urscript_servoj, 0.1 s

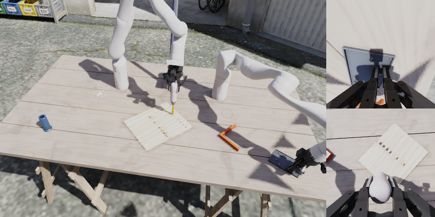R joints 85 21 17 105 18 50 95, 290 53 211, 36 -1 -93, -6 -100 -1, 35. L joints -31 77 38 30 -45 98 -21, 579 676 30, -12 -32 -94, 94 -34 0, 8. Camera 1323 159 1017, -72 -12 -68, -16 99 0
servoj([1.4870, 0.3637, 0.2933, 1.8312, 0.3219, 0.8694, 1.6636]) # right
rq_move(150) # right
servoj([-0.5397, 1.3362, 0.6616, 0.5158, -0.7778, 1.7177, -0.3661]) # left
rq_move(231) # left

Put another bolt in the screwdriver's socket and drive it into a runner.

servoj([1.4852, 0.3617, 0.2933, 1.8362, 0.3206, 0.8606, 1.6635]) # right
rq_move(179) # right
servoj([-0.5390, 1.3387, 0.6607, 0.5171, -0.7786, 1.7161, -0.3657]) # left
rq_move(228) # left
